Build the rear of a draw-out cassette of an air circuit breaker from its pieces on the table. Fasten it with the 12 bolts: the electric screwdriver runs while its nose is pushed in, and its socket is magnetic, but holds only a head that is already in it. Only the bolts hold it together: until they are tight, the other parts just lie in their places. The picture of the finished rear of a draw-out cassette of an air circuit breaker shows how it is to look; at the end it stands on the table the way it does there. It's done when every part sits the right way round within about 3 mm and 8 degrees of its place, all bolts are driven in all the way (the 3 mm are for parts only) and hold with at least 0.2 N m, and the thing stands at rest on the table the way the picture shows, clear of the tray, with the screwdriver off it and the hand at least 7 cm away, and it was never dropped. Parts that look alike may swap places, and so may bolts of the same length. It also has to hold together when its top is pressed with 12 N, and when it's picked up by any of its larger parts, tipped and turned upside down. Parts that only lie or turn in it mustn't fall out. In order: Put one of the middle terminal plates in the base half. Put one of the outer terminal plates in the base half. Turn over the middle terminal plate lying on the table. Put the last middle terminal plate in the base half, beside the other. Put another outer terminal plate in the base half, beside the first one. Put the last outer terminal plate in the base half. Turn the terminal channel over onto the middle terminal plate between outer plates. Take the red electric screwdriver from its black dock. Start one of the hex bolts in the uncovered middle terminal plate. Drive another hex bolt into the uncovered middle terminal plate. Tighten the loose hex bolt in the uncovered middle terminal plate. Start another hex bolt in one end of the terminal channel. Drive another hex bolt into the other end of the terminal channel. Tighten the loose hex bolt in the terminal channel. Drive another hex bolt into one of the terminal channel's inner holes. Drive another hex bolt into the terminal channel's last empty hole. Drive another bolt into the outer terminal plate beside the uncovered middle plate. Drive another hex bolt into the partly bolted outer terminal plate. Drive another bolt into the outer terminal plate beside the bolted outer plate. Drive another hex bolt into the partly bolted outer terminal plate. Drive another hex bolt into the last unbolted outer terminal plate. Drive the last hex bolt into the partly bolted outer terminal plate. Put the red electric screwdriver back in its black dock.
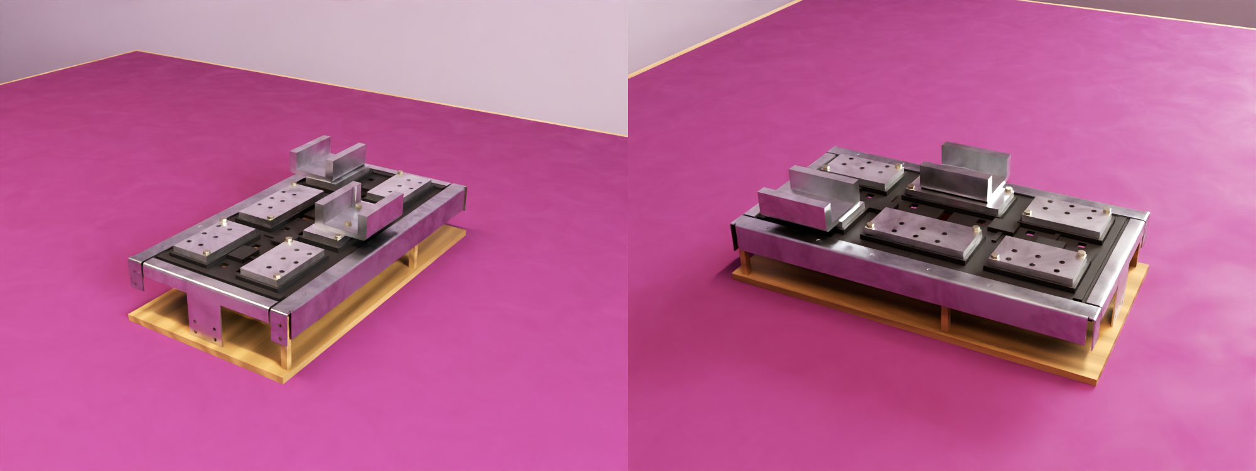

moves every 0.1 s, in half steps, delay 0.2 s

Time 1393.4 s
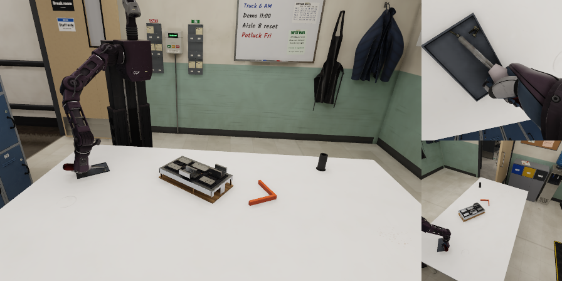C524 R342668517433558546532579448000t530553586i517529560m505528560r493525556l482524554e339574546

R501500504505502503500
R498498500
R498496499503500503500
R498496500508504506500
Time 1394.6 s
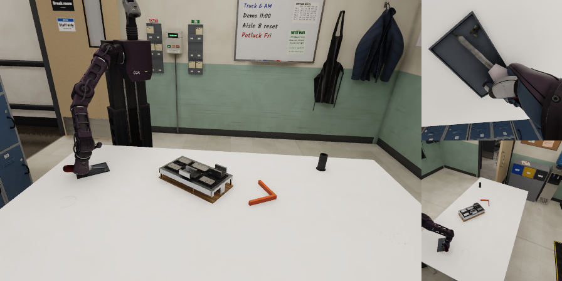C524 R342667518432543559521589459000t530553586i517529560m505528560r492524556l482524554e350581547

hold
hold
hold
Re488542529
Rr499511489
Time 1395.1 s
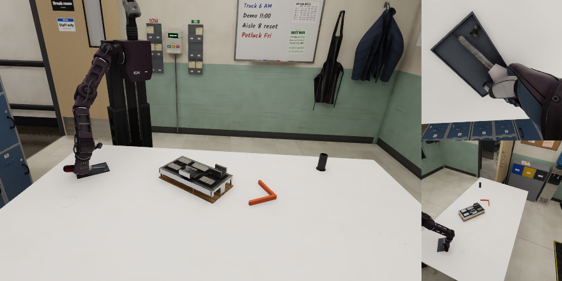C524 R342667519432541560519590460000t530553586i517529560m505528560r492524556l482524554e352582548

R490496502499502502500
R484496504
Ri500509485
hold
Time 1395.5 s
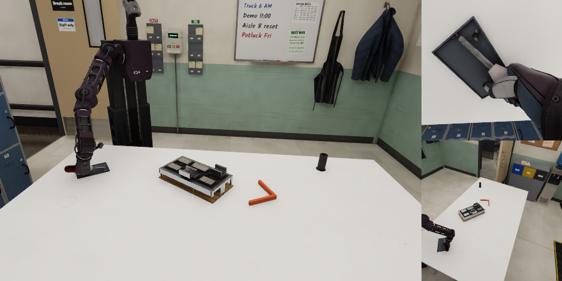C524 R343667519432541560519590460000t530553586i517529560m505528560r493524556l482524554e351587551

hold
Rl499510485
hold
hold
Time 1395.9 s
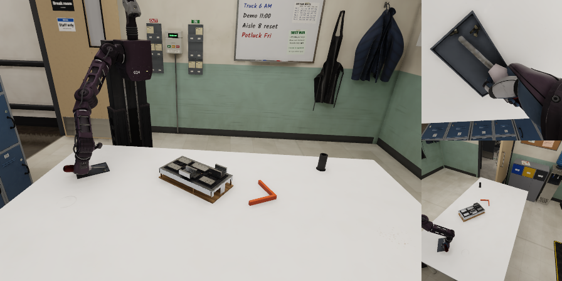C524 R342667519431541560519590460000t530553586i516529560m504528560r493524556l482524554e351587552

Ri501509486
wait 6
Rm499511491
hold
hold
R502498500
R507496494498490500500i502509485
R511496487498476500500
R514496480498470500500m500510490
R518498479500470500500
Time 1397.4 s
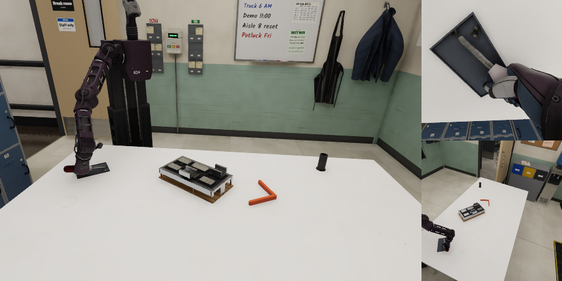C524 R343667518429541557520590461000t530553586i517529560m504528560r493524556l482524554e352587551

R520500481500470500500l499510484
R521502483502470500500
R521502485501470498500
R522502487501470498500
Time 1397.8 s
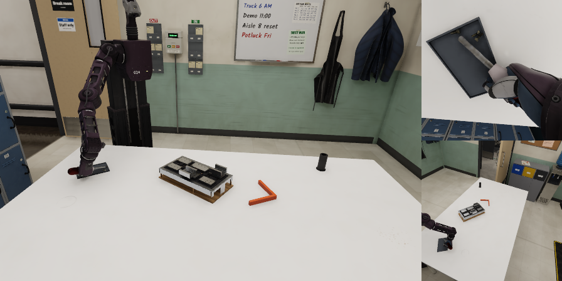C524 R346667513418540541528590467000t530553586i517529560m504528560r493524556l482524554e356588551

R522502489501470498500
R524504488502470500500i501509486
R526502490502470500500r499511490
R527500492502470500500
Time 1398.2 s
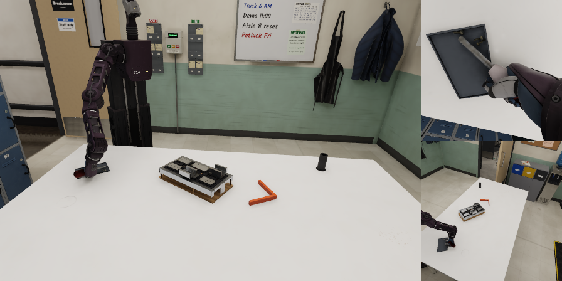C524 R350668509412541524536590476000t530553586i517529560m504528560r493524556l482524554e359588551

R527500494502470500500
R528500495502472500500
R520500497502482500500t498504498m500510490
hold
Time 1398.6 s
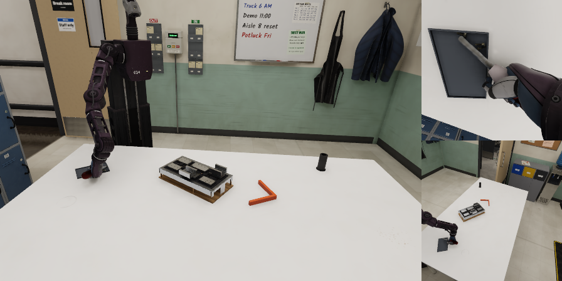C524 R356668507409541506540591486000t530552587i517529560m504528560r493525556l482524554e361588552

Rt499502499
R500498502498500499500r499511489
hold
hold
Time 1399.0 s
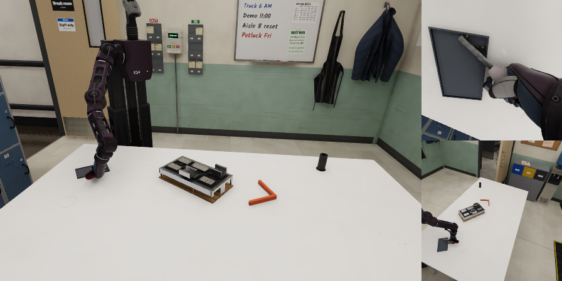C524 R357669506409540501540591489000t530553587i516529560m505528560r493525556l482524554e362589552

hold
hold
hold
Rl500511484
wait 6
Rl499510484
hold
R502496501
R502492500
R501484496
R499478494
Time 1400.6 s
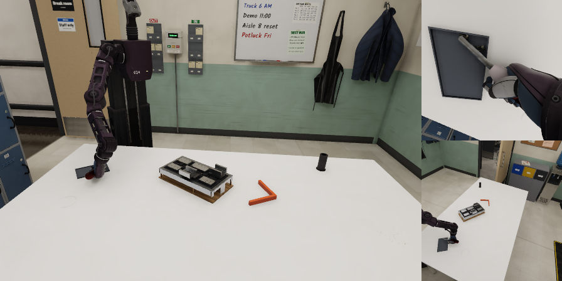C524 R357669506409541501540591489000t530553587i516529560m505528560r493525556l482524554e361589552

R499474494
R500472498r498511489
R502472500e482480486
hold
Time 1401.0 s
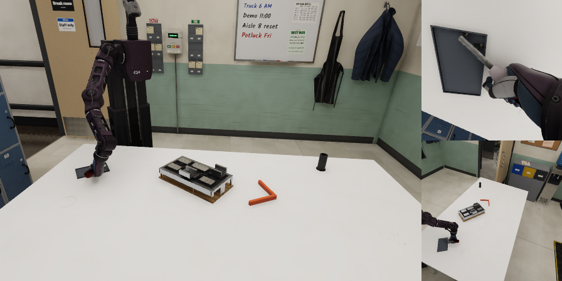C524 R357665505409541501540591489000t530553587i517529560m505528560r493525556l482524554e359587550

hold
R500496502
R500496502
Rr499511489
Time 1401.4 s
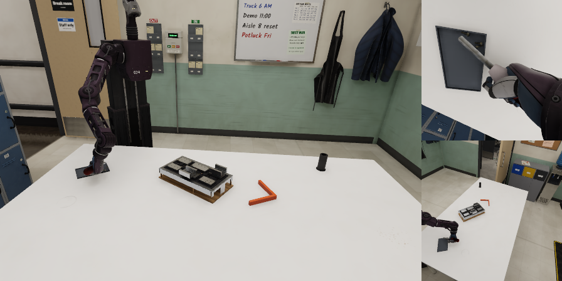C524 R357662505409541501540591489000t530553587i517529560m505528560r492524556l482524554e356584549

hold
hold
hold
hold
hold
hold
hold
hold
hold
hold
hold
hold
hold
hold
Rl500511484
hold
hold
hold
hold
hold
Ri500509485
Rl499510484
hold
hold
Ri501509485
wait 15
R503496503
R510492506498498500500i502509485
R521488509497494503500
R537482518495490505500e504486489
